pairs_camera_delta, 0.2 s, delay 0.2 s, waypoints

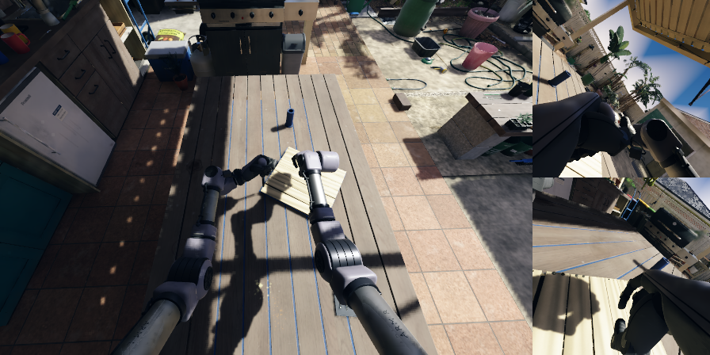R 150 -35 869, -1 50 86, -38 -80 46, 5, tips 16 32 108, 22 61 109, 5 43 74, -11 40 66, -27 38 59. L 44 -33 690, 94 21 -25, -30 86 -41, 0, tips 35 -62 103, 21 -36 70, 5 -35 69, -11 -31 64, -26 -32 58. Base. Head 0 60. Camera 1566, 0 -50 -87

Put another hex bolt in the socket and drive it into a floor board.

R: position x=+0 y=+0 z=-1 rotation rx=-0.5 ry=+0.0 rz=+0.2 thumb thumb_x=-1 thumb_y=+0 thumb_z=+0 index index_x=+0 index_y=+0 index_z=+0 middle middle_x=+0 middle_y=+0 middle_z=+0 ring ring_x=+0 ring_y=+0 ring_z=+0 little little_x=+0 little_y=+0 little_z=+0 | L: position x=-3 y=+0 z=+3 rotation rx=+0.1 ry=-0.2 rz=+0.1 thumb thumb_x=-1 thumb_y=-2 thumb_z=+0 index index_x=-1 index_y=-8 index_z=-14 middle middle_x=+2 middle_y=-8 middle_z=-11 ring ring_x=+1 ring_y=-13 ring_z=-9 little little_x=+0 little_y=-9 little_z=-10 | base forward=+0 left=+0 turn_left=+0.0
